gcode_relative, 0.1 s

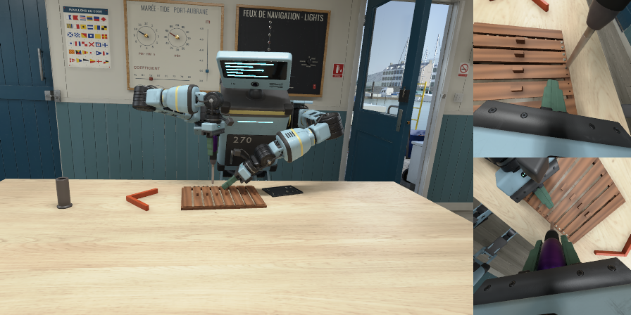R 406 -209 926, 0 0 -100, 86 -50 0, 34. L 441 -157 789, -13 -73 -67, -98 18 0, 0. Base. Camera 1620 -242 1194, -97 11 -23, 10 99 4

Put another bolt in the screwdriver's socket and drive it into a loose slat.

T1 G91 G1 X0.4 Y-0.3 Z-1.0 A0.0 B0.0 C0.0 S0.0
T2 G91 G1 X0.0 Y0.0 Z0.0 A0.0 B0.0 C0.0 S0.4
